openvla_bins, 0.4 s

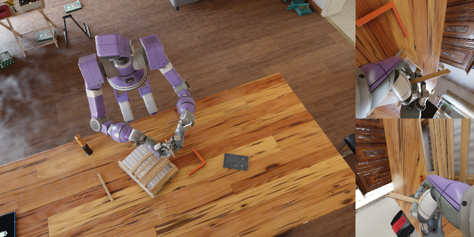R -34 177 1615, 96 -12 -26, 23 85 47, 3, tips 17 33 106, 18 58 108, 7 45 63, -10 43 56. L -55 174 1632, -76 45 -46, -23 -86 -45, 2, tips 18 -34 106, 19 -58 107, 6 -43 66, -10 -41 58. Base. Camera 2397, -7 -53 -84

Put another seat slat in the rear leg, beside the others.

128 128 128 128 128 128 7 127 123 130 126 134 131 128 128 128 128 128 128 128 128 128 128 128 128 1 128 128 128 128 129 128 128 127 126 128 127 127 128 128 128
